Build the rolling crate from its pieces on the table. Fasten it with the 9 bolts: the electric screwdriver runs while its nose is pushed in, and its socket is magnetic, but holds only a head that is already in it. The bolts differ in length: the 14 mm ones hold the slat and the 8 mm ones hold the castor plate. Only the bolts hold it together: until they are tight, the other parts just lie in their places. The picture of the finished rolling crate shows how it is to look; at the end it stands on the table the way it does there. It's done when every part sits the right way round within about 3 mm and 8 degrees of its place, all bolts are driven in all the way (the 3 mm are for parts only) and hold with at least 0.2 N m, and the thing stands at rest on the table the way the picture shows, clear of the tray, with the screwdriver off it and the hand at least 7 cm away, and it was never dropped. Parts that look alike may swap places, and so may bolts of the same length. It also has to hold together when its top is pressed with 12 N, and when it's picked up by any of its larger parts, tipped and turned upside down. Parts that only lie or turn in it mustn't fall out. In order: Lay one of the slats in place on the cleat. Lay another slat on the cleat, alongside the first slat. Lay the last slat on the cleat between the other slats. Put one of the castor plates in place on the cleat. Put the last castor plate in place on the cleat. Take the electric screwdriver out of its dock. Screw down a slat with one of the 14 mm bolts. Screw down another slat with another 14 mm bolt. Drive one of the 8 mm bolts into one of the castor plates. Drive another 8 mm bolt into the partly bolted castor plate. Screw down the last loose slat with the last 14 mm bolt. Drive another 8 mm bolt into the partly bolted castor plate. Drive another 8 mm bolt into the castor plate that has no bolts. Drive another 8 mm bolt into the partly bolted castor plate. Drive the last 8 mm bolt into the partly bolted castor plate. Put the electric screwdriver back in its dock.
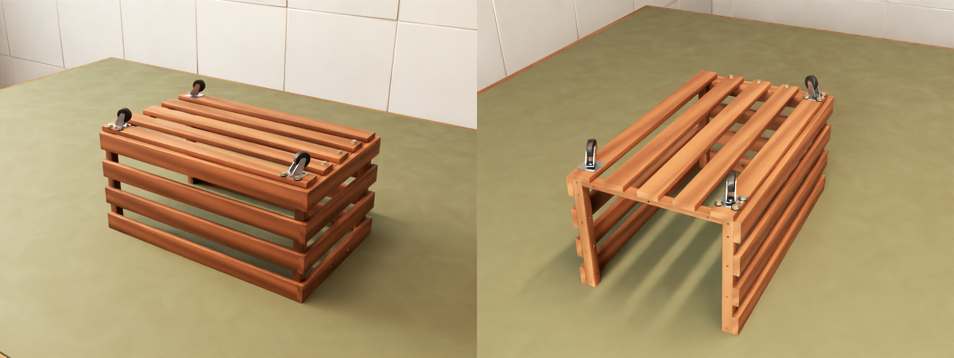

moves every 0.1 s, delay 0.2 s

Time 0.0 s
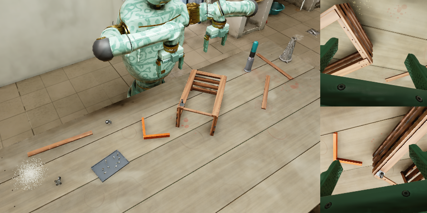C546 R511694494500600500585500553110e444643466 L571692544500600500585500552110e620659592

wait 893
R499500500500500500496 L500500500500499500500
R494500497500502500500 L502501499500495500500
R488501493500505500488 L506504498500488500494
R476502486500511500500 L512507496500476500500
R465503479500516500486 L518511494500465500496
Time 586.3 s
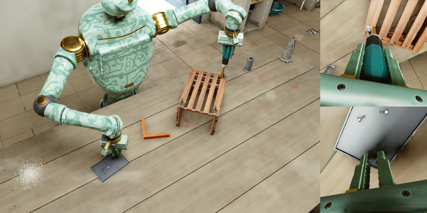C546 R449756417500600500400500507014e380692434 L582688517501600501403500523029e572649587

hold
hold
hold
hold
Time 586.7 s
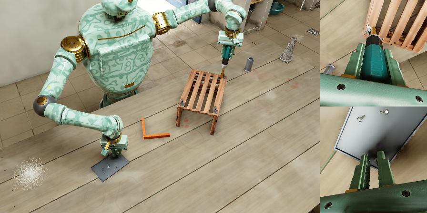C546 R449756417500600500400500507014e380692434 L582688517501600501403500523029e572649587

L500504500
hold
hold
L500503500
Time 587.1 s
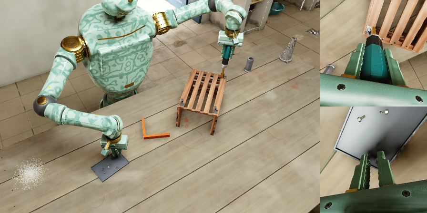C546 R449756417500600500400500507014e380692434 L582688517501600501403500523029e572649587

hold
hold
hold
hold
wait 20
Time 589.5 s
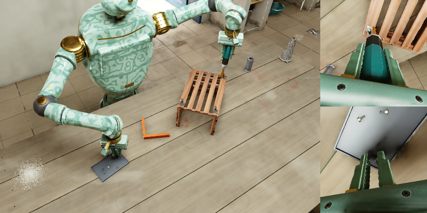C546 R449756417500600500400500507014e380692434 L582688517501600501403500523029e572649587

hold
hold
hold
hold
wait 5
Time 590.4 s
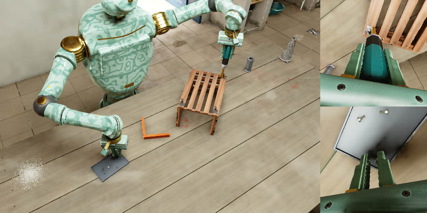C546 R449756417500600500400500507014e380692434 L582688517501600501403500523029e572649587

hold
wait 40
R500496500 L500501499501500501500
R500491500 L501499496502500502500
R500492501 L502499493506500503500
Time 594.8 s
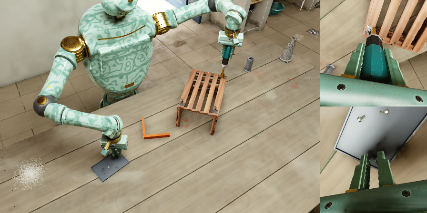C546 R449756417500600500400500507014e380692434 L582688517501600501403500523029e572649587

R500498501 L503500489509500503500
R499504500 L503501486512500504500
R499508500 L504502485513500504500
R499506500 L503502485512500504500
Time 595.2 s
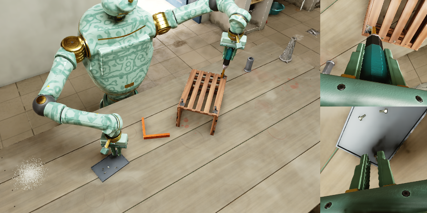C546 R449753417500600500400500507014e380691434 L583688514497599513403494523029e571645579

L503502486511500503500
L502502489509500502500
L502501492506500502500
L502499495503500501500
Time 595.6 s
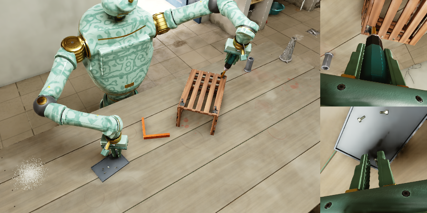C546 R449756417500600500400500507014e380692434 L585689508491595531403484520029e568639562

L501497498501500500500
L500494500501500500500
L500492500
L499490499
